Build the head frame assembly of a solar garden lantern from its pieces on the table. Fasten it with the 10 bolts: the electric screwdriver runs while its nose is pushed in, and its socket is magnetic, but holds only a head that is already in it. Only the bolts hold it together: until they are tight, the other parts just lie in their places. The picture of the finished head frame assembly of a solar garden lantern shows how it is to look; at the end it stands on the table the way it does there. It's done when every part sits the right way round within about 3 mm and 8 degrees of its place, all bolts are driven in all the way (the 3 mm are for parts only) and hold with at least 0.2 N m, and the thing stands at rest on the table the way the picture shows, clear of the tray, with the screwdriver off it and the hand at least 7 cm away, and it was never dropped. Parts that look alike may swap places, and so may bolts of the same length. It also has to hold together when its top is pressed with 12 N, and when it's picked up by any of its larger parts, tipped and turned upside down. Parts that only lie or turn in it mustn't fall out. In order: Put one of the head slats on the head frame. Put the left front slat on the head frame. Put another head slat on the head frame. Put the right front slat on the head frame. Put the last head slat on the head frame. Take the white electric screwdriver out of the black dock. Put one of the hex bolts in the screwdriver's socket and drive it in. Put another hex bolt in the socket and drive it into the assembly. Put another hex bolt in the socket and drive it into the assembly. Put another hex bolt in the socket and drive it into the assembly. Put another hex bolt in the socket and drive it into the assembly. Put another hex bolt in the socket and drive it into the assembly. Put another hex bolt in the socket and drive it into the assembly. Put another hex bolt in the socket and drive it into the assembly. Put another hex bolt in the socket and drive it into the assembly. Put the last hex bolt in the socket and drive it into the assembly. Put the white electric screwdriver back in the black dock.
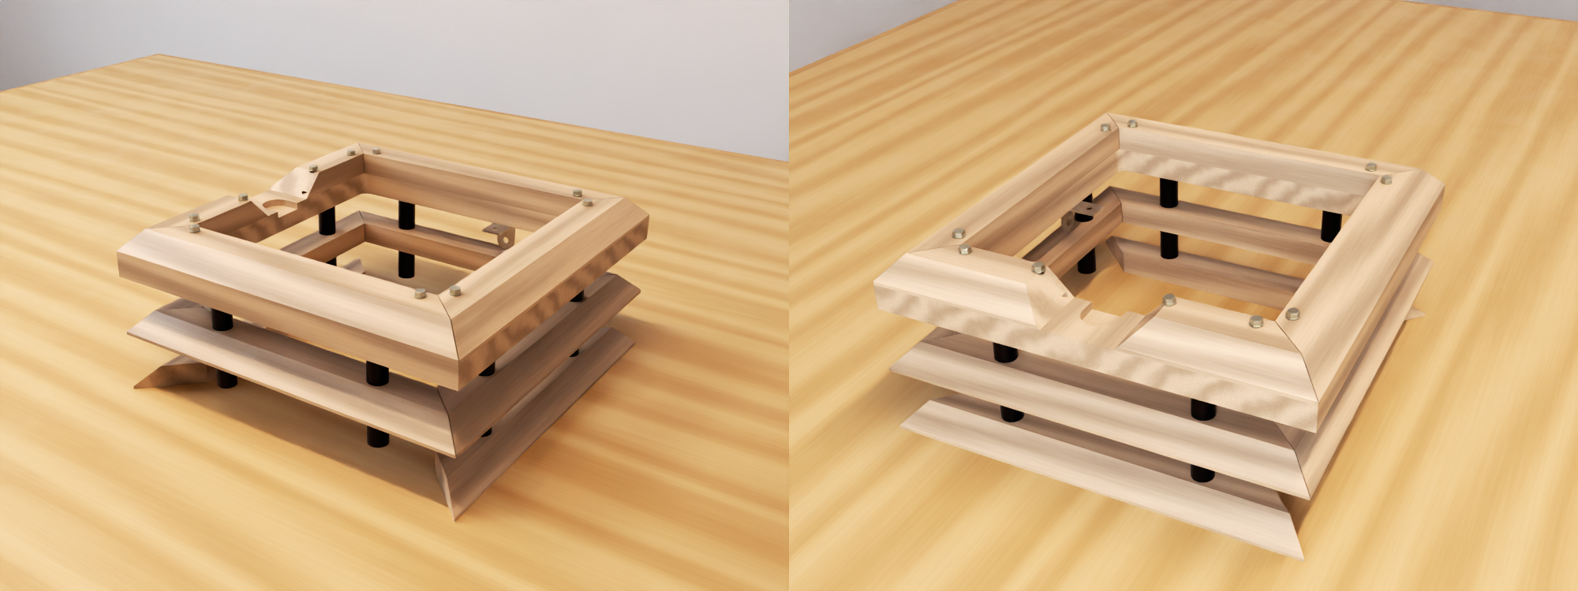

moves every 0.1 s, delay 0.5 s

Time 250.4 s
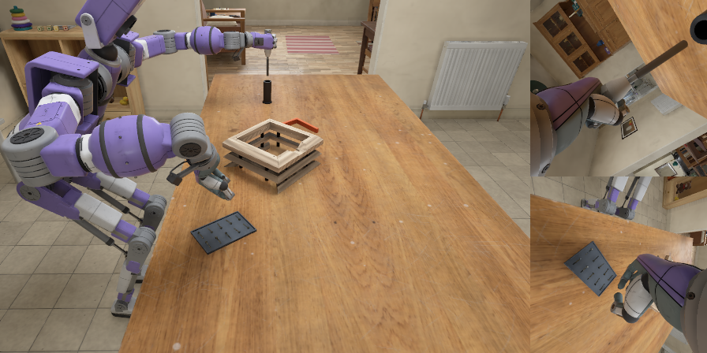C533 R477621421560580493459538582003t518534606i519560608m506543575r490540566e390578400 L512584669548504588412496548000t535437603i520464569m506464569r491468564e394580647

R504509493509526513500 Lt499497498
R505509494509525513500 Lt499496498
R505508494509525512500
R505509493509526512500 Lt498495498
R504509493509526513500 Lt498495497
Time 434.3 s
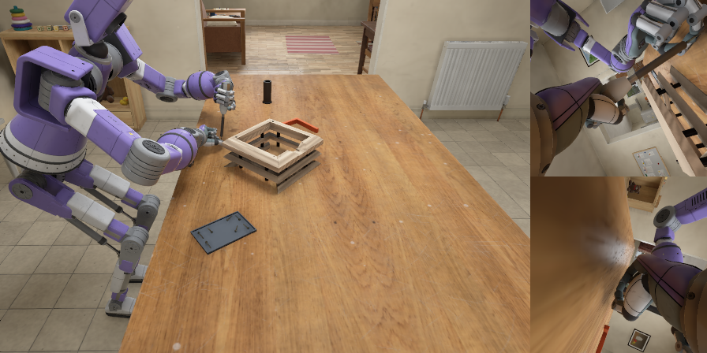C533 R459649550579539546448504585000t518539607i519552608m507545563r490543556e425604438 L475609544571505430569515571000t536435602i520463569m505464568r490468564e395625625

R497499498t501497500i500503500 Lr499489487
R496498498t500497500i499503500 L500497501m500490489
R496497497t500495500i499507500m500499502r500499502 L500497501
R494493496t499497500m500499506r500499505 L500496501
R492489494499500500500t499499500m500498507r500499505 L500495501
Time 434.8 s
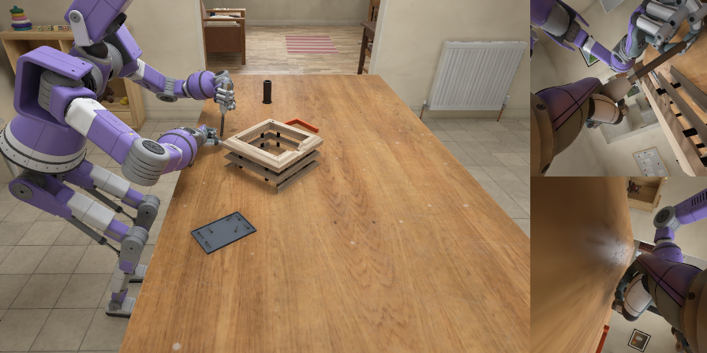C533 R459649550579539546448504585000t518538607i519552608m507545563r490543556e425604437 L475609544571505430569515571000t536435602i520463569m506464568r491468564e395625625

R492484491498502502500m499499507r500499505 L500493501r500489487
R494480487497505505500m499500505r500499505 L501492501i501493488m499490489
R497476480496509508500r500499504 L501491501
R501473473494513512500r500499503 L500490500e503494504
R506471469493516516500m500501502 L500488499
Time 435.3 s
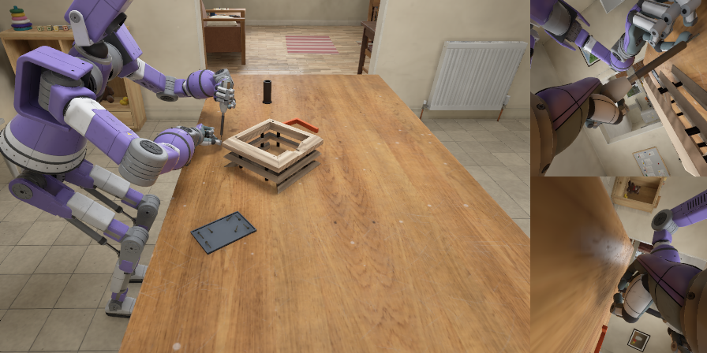C533 R456646548579539546448504585003t518533607i518560608m507543568r490542560e424602435 L475607544571505430569515571000t536435602i520463569m506464568r491468564e395624625

R511470467493518518500 L502488498501499500500t498495496
R512470466493519520500e495441491 L503487495501498500500
R511470465494519521500 L503486491501497500500r499489487e506493503
R507472464496519520500 L502486489502496500500m500490489
R506473461497520521500 L502485487502496499500
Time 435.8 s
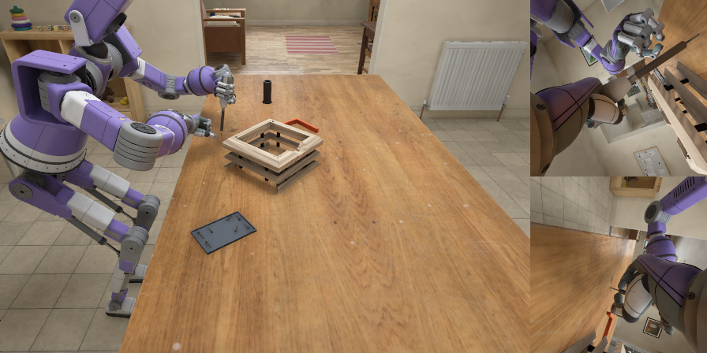C533 R455632534577559525467504594003t517534607i518560608m506543574r490540566e425583429 L476601544571505430569515571000t536435602i520463569m505464568r491468564e397622626

R505483460498520522500 L503488483502495499500i502493488
R507489459500521522500e478496481 L504486480503494499500t498496498
R507497459502521522500 L504486480503494499500
R508504457504521522500 L504485480503494499500e515482502
R509509457506520521500 L504485480503493499500
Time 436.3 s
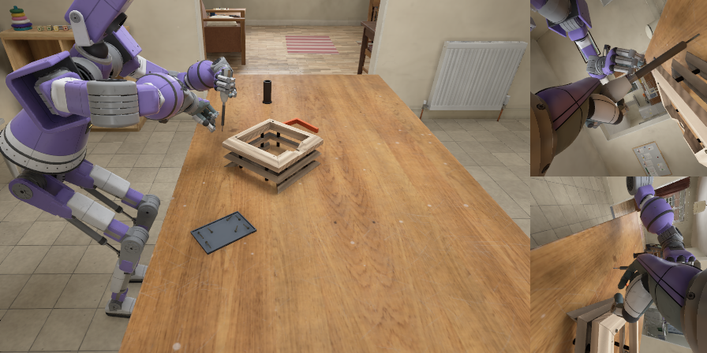C533 R458620515556583499496504600004t517534607i518560608m506544574r490540566e418557422 L477595540575506434565512575000t535434601i520463569m505464568r491468564e400618627

R509513457507520521500 L504487481503493499500
R510513457508520520500 L504489482502494499500m501490489r498489487
R510513456509520519500 L503489482502495499500
R510514456509518517500 L503489482503495500500
R509515457508516514500e487510492 L503489482503495500500t499496498
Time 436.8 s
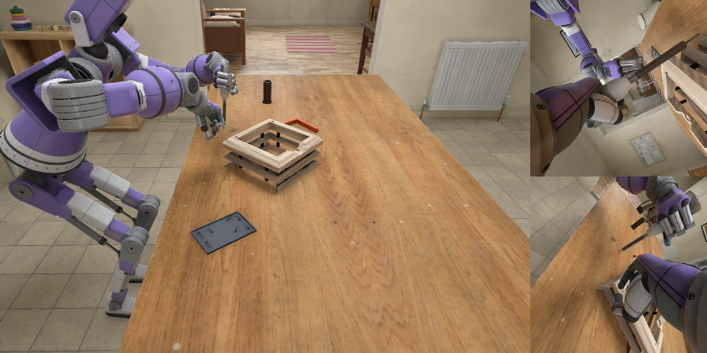C533 R460620492516598491532504595004t517534607i518560608m506544574r490540566e406559413 L480588529583506444556507583000t535434601i520463569m505464568r491468564e408611626

R508516456506512510500 L504490483503494499500i501493488
R507516455504508507500 L504491482502494499500
R506517455 L504494482502494500500
R507516455501501501500 L504494482503494500500m500490489r499489488
R507516456 L504496484503495500500
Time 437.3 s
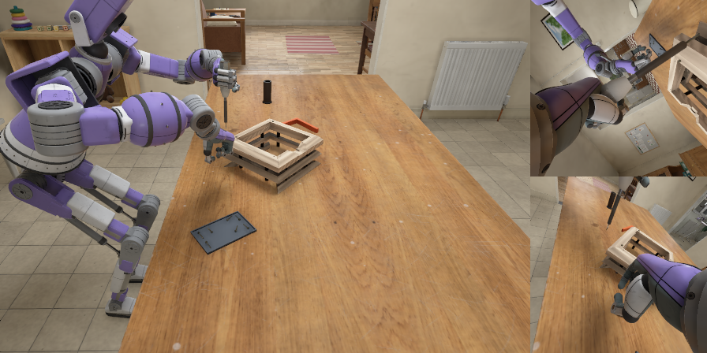C533 R464628467481598510563504578004t517534607i518560608m506544574r490540566e397567406 L482581519589506454546501589000t536435602i520463569m506464568r490468564e416605622

R508516457 L503498487502495500500t498496498
R508516456 L503500488501496500500
R507515457e507503503 L502501489501497500500
R506514462 L501502493501498500500
R505512469 L500502497501498500500m499490489
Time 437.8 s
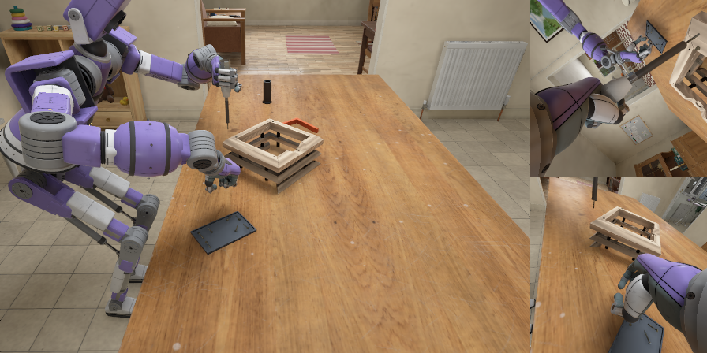C533 R466636446477596514566505575004t517534607i518560608m506544574r490540566e394572405 L484579511593506463537497593000t536435602i520463569m506464568r491468564e423608610

R503510477 L500502498
R501506486 L501503499
R501502493 Lr500489488
hold
R500500500
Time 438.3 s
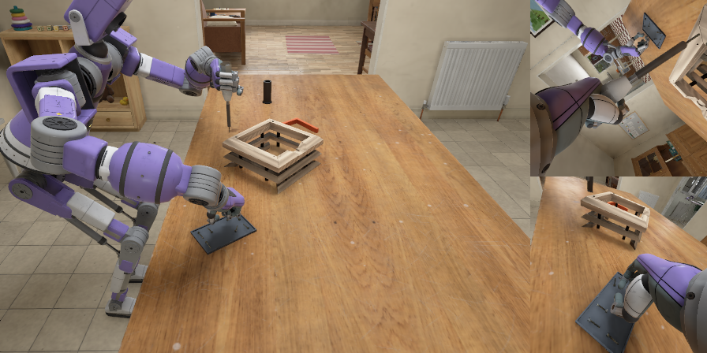C533 R469643425477596514566505575004t517534607i518560608m506544574r490540566e398575406 L485580507595506468532495595000t536435602i520463569m506464568r491468564e426611603

hold
Lm500490489
hold
hold
hold
hold
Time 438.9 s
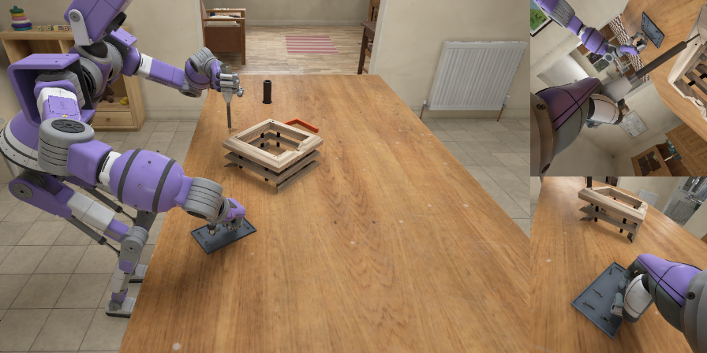C533 R470645421477596513566505575004t517534607i518560608m506544574r490540566e399576407 L486580506595506468532495595000t536435602i520463569m505464568r491468564e426611603

Li502493488r499489487
hold
Lt498495497
Lm501490489
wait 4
Lm500490489
Li501493488
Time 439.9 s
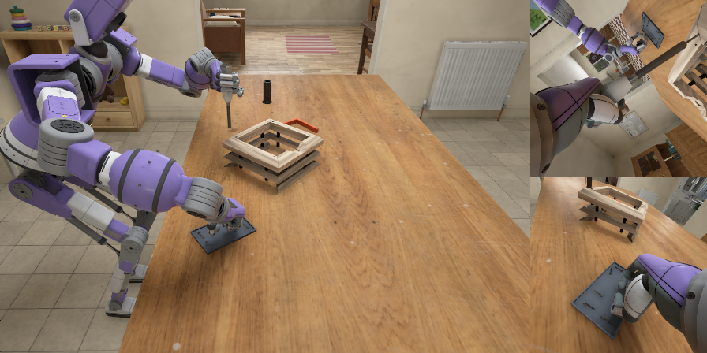C533 R470645421477596513566505575004t517534607i518560608m506544574r490540566e399576407 L486580506595506468532495595000t536435602i520463569m506464568r491468564e426611603

Lm499490489r498489488
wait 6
Lr499489487
L501500499
L503501497
L506501494t499495496r500489488
L509502492
L509502491m501490489
L508502491
L506502493
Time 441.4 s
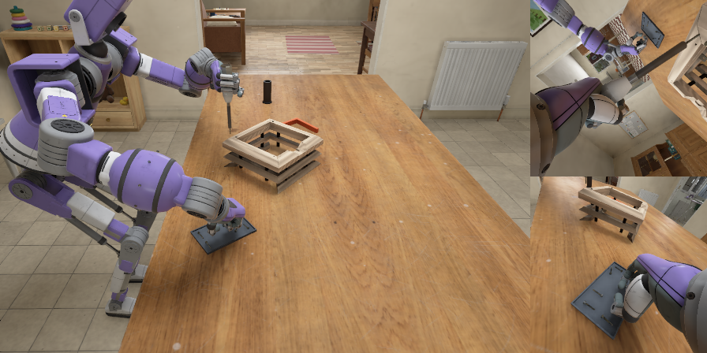C533 R470645421477596513566505575004t517534607i518560608m506544574r490540566e399576407 L487581506595506468532495595000t535435602i520463569m505464568r490468564e426611603

Lt498496498
L501502499
L500502500m500490489
L500503500
L500502500
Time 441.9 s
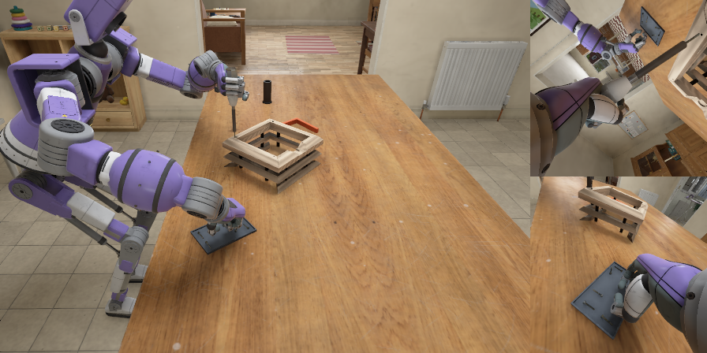C533 R470645421477596513566505575004t517534607i518560608m506544574r490540566e399576407 L491582501595506468532495595000t536434601i520463569m506464568r491468564e428611598

L500502500r499489487
Lm499490489
L500501500
hold
hold
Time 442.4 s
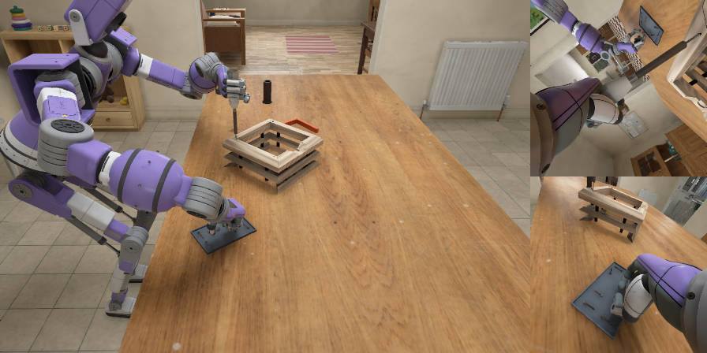C533 R470645421477596513566505575004t517534607i518560608m506544574r490540566e399576407 L491583501595506468532495595000t536434601i520463569m506464568r491468564e428612598

hold
hold
Lt498496498
hold
hold
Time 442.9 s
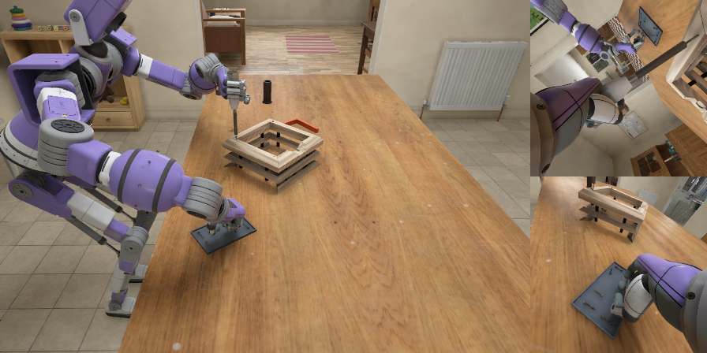C533 R470645421477596513566505575004t517534607i518560608m506544574r490540566e399576407 L491584501595506468532495595000t535434601i520463569m505464568r491468564e427612598

Lm500490489r498489487
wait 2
Li502493487
hold
Lt499496498r499489488
hold
L500501500m501490489
L500504500
L500505501
L500505501r500489488
L499505500
L499505499m500490489
L500503499
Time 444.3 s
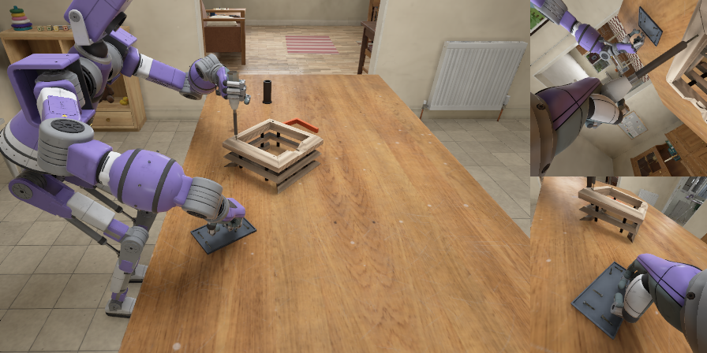C533 R470645421477596513566505575004t517534607i518560608m506544574r490540566e399576407 L491585501595506468532495595000t536435602i520463569m506464568r490468564e427612598

L501502499
L501503500i501493488
L501504500m499490489
L501505499r499489487
L501506499
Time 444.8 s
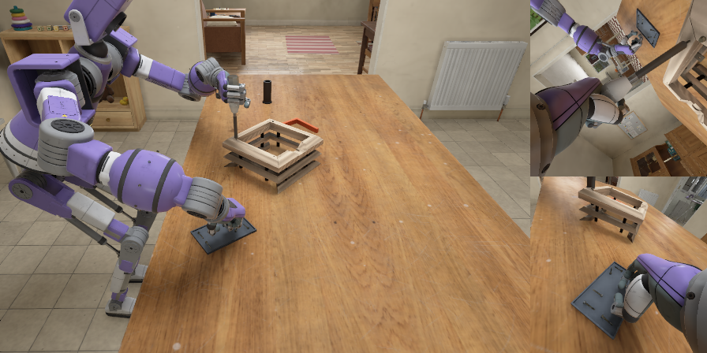C533 R470645421477596513566505575004t517534607i518560608m506544574r490540566e399576407 L491587501595506468532495595000t536435602i520463569m506464568r491468564e426614599

hold
hold
Lt498495497
hold
hold
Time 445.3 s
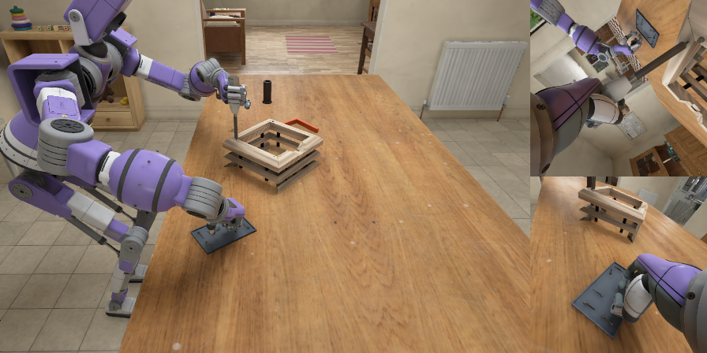C533 R470645421477596513566505575004t517534607i518560608m506544574r490540566e399576407 L491588501595507468532495595000t536435602i520463569m505464568r491468564e426614599

hold
Lm501490489
L500504500i502493488
hold
hold
